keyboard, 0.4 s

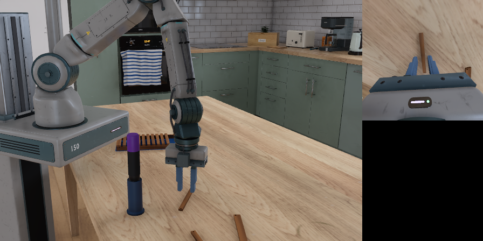R 14 473 1003, 0 100 0, 97 0 -26, 26. Base. Camera 513, 0 27 96, 100 0 0

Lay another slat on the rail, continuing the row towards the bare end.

> d8 f21 w21 x4
